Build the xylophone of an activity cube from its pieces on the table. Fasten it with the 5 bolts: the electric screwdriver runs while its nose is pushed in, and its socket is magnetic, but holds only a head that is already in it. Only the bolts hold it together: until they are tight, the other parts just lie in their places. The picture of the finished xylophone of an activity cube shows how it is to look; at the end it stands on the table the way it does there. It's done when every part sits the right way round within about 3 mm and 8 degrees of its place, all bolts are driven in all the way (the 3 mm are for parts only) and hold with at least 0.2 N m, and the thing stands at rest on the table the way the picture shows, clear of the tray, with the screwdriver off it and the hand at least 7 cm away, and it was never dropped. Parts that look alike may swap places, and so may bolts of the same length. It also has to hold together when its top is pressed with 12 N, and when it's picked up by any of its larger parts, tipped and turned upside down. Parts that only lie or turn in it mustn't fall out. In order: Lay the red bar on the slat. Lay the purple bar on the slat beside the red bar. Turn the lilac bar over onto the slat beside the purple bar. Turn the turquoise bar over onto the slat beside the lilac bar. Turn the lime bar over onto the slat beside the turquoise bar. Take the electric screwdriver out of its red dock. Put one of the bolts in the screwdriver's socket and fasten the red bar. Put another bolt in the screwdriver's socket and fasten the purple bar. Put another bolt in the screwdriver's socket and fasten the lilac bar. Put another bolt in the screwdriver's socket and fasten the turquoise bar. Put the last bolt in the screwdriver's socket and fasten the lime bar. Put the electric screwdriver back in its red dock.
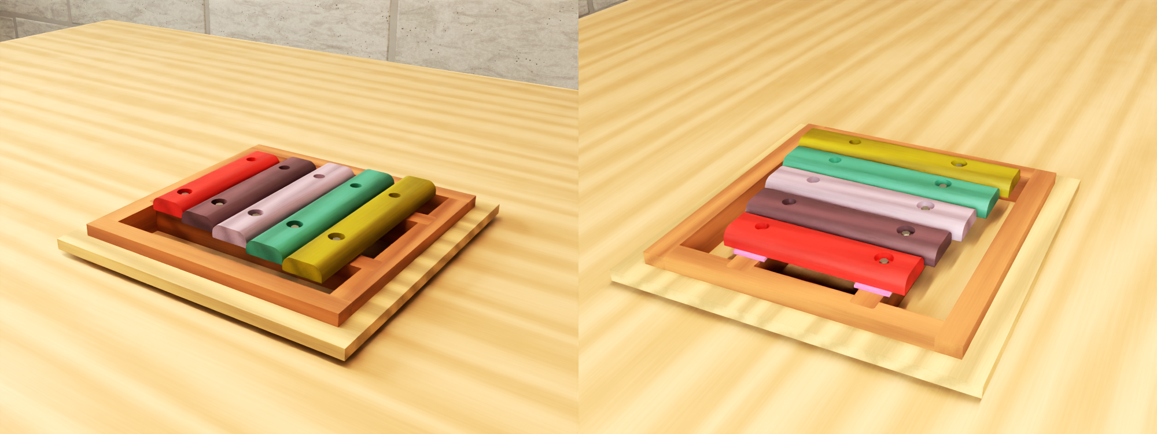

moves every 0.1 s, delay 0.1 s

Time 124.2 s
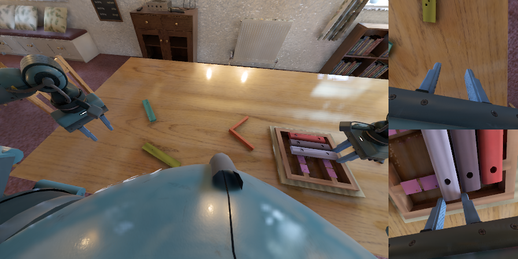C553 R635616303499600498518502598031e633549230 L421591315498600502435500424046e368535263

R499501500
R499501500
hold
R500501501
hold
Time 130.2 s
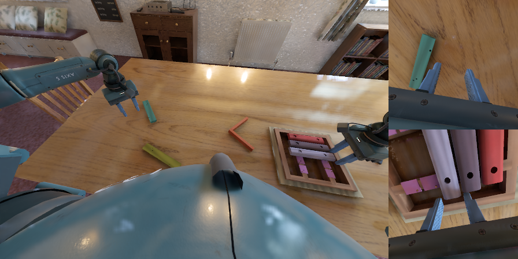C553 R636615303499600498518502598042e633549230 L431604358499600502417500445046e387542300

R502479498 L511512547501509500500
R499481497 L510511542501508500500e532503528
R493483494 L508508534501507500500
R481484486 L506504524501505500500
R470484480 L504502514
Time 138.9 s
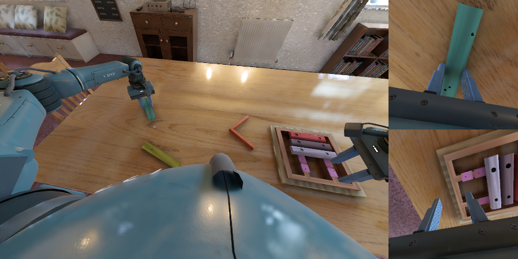C553 R600591282494600498529503596046e633532214 L438615377499600503409500458031e404546313

R475488512500527514500 L511464493500509494500
R472487513498530516500 L525469484499519486500
R471487514496530517500e501504510 L534476477499525482500
R471486515494530517500 L537480475501528479500
R471486514493530517500 L538484475504528478500
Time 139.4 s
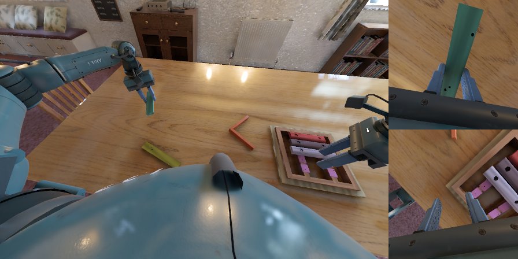C553 R584585290466594504571523567046e634537220 L451601369524597499403524492031e397543309

R471486514491529518500 L538485475506528477500
R471485514489529518500 L539484475508528477500
R472485514488528518500 L538483475509526477500
R471485514486527519500 L538483474512525476500
R472485514484525519500e500506512 L537483475514523476500
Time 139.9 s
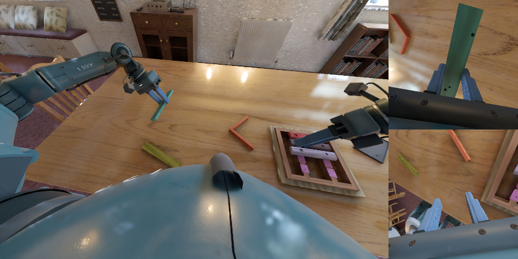C553 R568576298440579511580558516046e634542226 L471593356560580492430557543031e391548304

R472484514483524519500 L538483475515521476500
R473484514482523519500 L537482475516520475500
R472484514480522520500 L537481474519519475500
R472484514479520520500 L536481475520517475500
R473484514478518520500 L536481475521514475500
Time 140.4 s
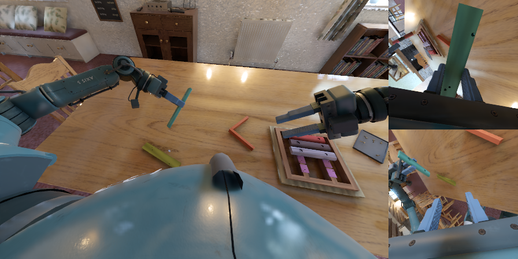C553 R552567307420558516550578462046e633547233 L492583343586549487480557580031e390556300

R473484514477517521500 L535480474523512474500
R472483514475516521500 L535479474524511474500
R472483514474514521500 L535480475524509474500
R474483514474512520500 L531482478522506476500
R474483513474510520500 L526484481520503479500
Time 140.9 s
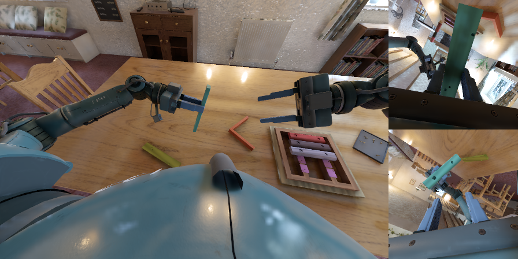C553 R538558315407533518505560420046e631553243 L511572330598512483515518597031e395572297

R474483513474509521500 L520488485515501484500
R474484513473507521500 L513493490510501490500
R477485512474505519500 L507496494506501494500
R480486511478503517500 L503498498
R485490508484502513500
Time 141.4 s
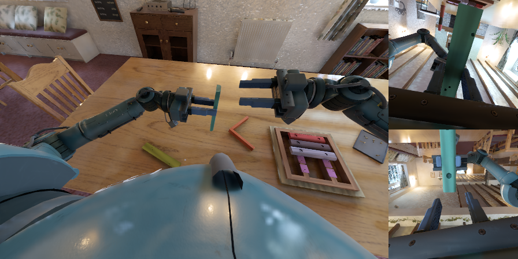C553 R525549322402507520481513403046e626560252 L518568325598497482518497598031e400580294

R490494505489501509500
R495496502494500505500
hold
hold
R500500500500500500500
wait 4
R497501501
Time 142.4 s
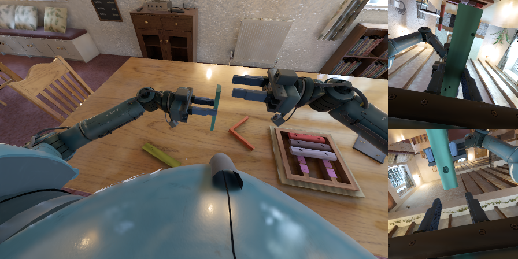C553 R522547323402500520480501402046e624562255 L518568325598497482518498598031e400580294

R492503502
R487503503
R486503503
R487502503
R490502503
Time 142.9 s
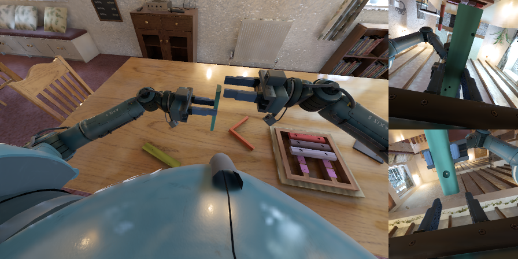C553 R516549325402500520480501402046e622563259 L518568325598497482518498598031e400580294

R493501502
R495500501
R496500501
R497500501
R498500500
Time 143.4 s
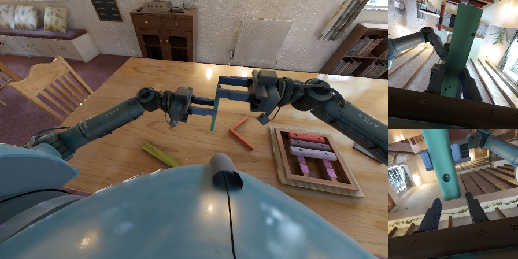C553 R513549326402500520480501402046e621564262 L518568325598497482518498598031e400580294

hold
hold
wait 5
R500500500500500500460
R500500500500500500460
R500500500500500500460
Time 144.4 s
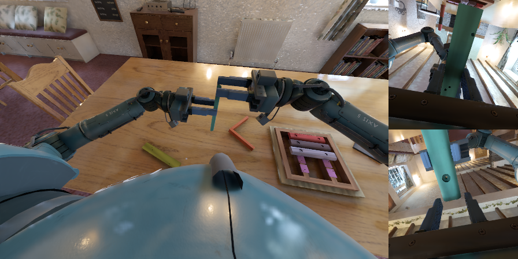C553 R513549326402500520480501402033e621564262 L518568325598497482518498598031e400580294

R500500500500500500467
hold
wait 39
L500500500500500500515
hold
hold
